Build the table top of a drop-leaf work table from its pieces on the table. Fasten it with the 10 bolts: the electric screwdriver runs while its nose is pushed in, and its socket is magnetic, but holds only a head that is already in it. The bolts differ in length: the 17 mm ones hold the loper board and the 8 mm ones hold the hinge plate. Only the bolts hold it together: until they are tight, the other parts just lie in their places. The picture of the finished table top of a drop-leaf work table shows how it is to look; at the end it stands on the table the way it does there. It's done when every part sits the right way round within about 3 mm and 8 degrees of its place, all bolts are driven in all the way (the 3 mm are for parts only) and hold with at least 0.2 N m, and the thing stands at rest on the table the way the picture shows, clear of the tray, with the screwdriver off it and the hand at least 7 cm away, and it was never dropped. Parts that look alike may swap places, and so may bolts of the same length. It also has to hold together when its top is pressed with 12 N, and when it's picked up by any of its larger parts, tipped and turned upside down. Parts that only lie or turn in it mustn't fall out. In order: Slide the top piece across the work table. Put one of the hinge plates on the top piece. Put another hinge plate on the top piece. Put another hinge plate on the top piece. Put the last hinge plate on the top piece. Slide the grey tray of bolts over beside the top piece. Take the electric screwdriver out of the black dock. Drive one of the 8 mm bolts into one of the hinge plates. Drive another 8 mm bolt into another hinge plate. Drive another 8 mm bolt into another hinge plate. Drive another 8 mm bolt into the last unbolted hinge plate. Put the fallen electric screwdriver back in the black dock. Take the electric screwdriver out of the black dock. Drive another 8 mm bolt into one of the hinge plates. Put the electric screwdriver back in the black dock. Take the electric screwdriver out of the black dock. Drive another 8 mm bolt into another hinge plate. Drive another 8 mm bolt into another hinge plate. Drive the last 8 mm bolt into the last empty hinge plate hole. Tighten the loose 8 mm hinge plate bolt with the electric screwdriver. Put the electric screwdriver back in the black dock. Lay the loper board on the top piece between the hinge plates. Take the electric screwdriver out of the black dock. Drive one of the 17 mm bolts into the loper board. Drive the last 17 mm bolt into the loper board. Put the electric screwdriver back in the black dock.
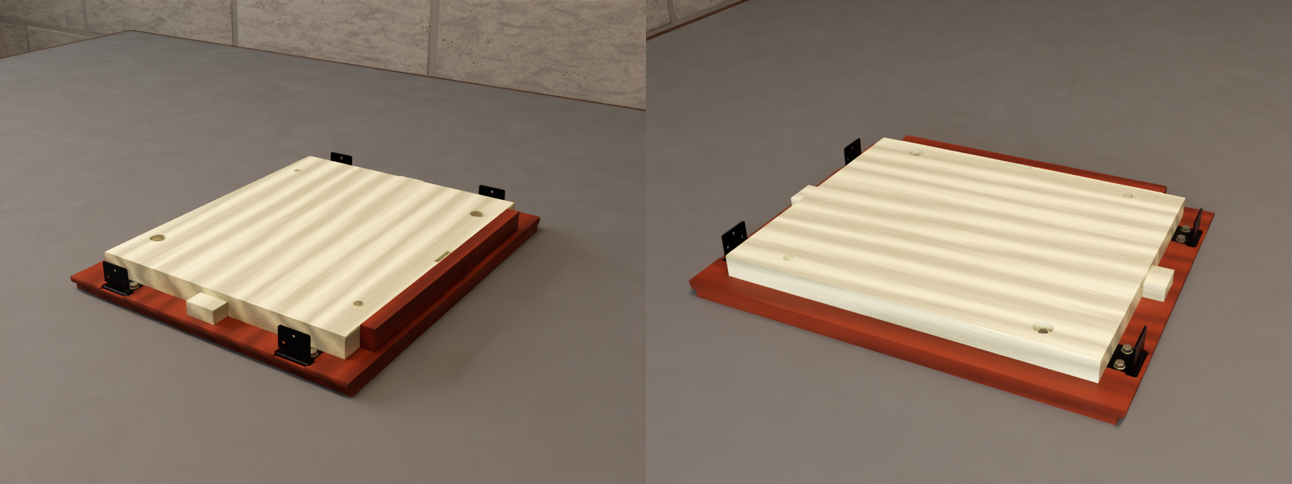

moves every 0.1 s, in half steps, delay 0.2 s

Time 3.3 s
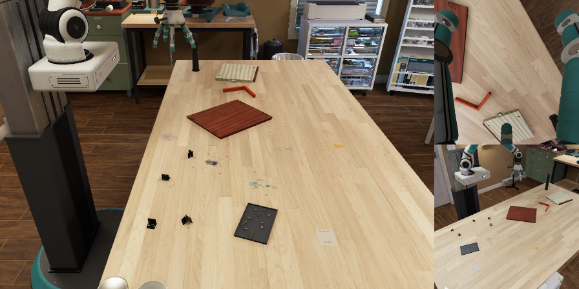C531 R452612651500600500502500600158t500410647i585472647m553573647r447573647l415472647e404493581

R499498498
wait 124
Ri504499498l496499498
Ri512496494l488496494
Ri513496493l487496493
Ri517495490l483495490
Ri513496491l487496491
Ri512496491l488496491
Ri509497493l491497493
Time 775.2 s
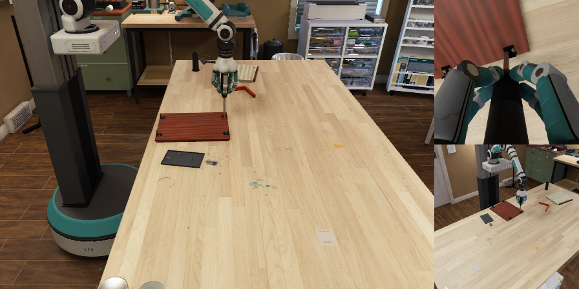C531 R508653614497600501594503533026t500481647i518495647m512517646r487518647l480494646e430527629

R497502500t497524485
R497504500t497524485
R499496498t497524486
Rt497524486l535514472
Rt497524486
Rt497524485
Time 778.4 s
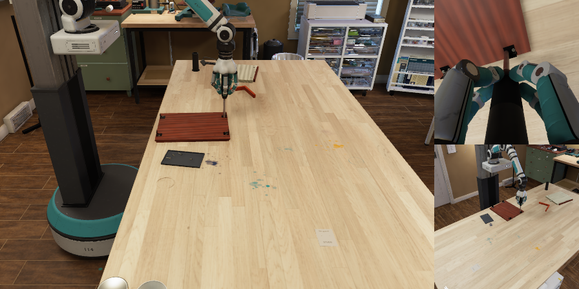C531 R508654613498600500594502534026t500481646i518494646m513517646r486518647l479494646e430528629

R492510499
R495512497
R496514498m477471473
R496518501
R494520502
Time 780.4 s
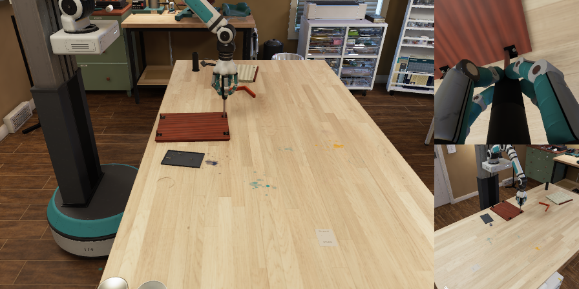C531 R508655613498600500594502534026t500481646i516489646m518512645r493521646l479500646e431530629

R491508502
R494496502
R494494502
hold
hold
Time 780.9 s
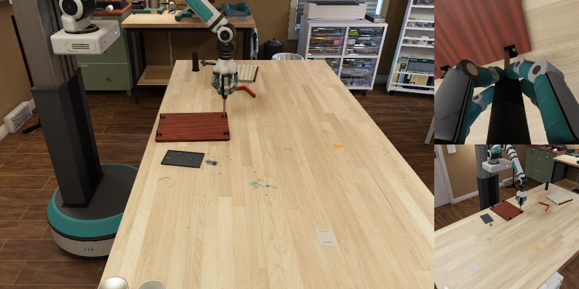C531 R508654613498600500594502534026t500481646i516489646m518513645r493521646l479500646e430529629

hold
Rl537504472
hold
hold
hold
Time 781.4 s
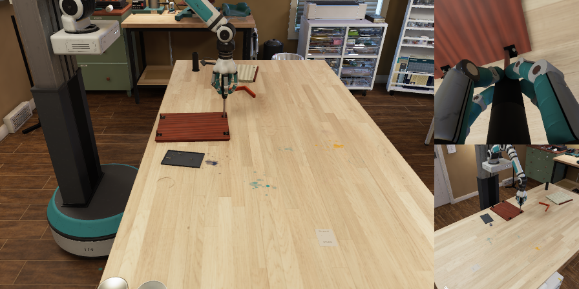C531 R508654613498600500594502534026t500481646i516489646m518513645r493521646l479500646e430528629

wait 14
Rt500517490i477511485m483483486r512477485l524503485
Rt500503498i496502498m497497498r502496498l505501498
Rt500499500i501500500m500501500r499500500l499500500
hold
R496502501t500500499m500500499r500500499
Rt500499499i500500499m500500499l501499499
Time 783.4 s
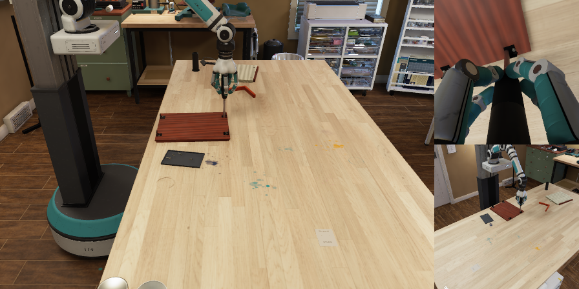C531 R508654613498600500594502534030t500480646i518488647m519514646r492523647l477500646e430528629

Rt500496499i504499499m502503499r499502499l498498499
Rt500496500m503503500r498503499l497498499
Rm502502500
Rm500501500r499500500l499499500
R494502500500500500500t500499501i503502501m496502501r497498501l500497501
R493502501499500496500i503503501m495503501r496497501l501496501
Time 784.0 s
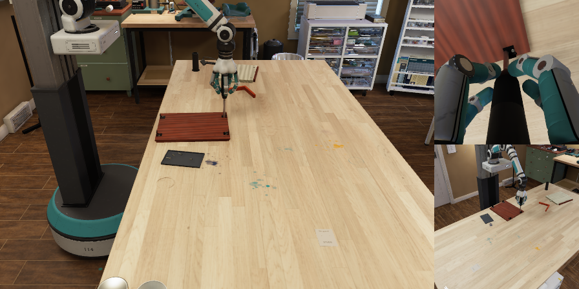C531 R508654614497600501594502534038t500475646i522487646m522517645r490526646l474498646e430528629

R494502502t500499501i503503501m496503502r497497501l501496501
R494502502500500497500i502502500m498502501r498498500l501497500
Rr499498500
Rm499501500l500499500
Rt500503500i498502500m497498500r501497500l503500500
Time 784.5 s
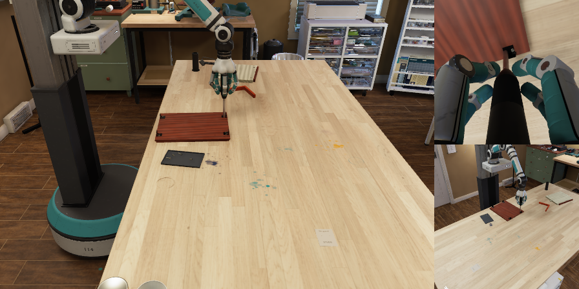C531 R507654614500600500594500534038t500474647i525491647m517521647r485523647l474493647e429527629

Rt500506500i496502500m496496500r503495500l504501500
Rl505501500
Rt500506499i496501500m496495499r500499499l505501500
Rt500501499i496501500m499499499l500500499
Ri496501500l499500499
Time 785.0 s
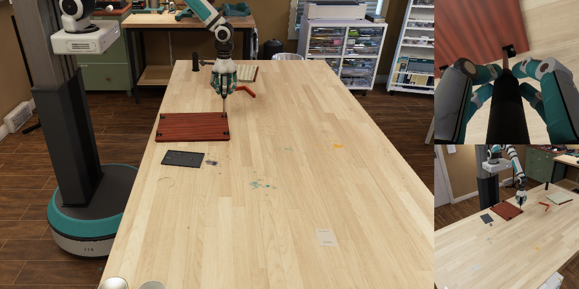C531 R507654614500600500594500533031t500478647i523493646m514519647r486520648l477493647e429526629

Rt500504498i497501499m497496498r503496498l505502498
Rt500515493i484506490m487483489r512484490l520507490
Rt500524486i471510479m480472478r520473479l533510479
Rt500528482i466511473m477468471r523469473l537512472
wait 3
R498502489510500502500m476469471
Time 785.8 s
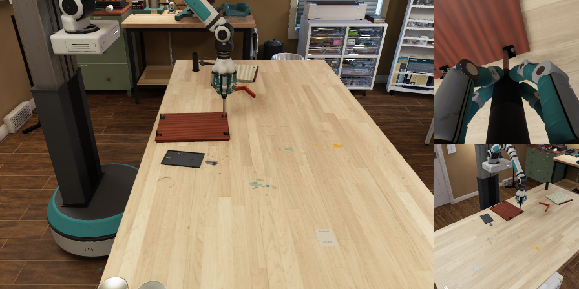C531 R507654614500600500594500534026t500481646i518494645m513517646r487519646l480493646e429526629

R496502474523500502500
R497504463530500501500
R497506457535500501500l536511473
R497510457537500502500
R497512460535500501500
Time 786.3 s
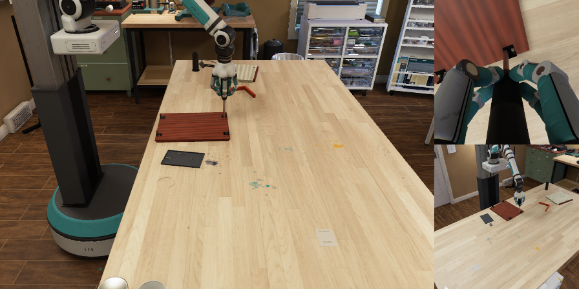C531 R507654609500599516594495533026t500481646i518494645m513517646r487519646l480494646e429529623

R498512467530500501500
R497510476523500502500
R497504484513498499500
R496496493
R497488497500500500500
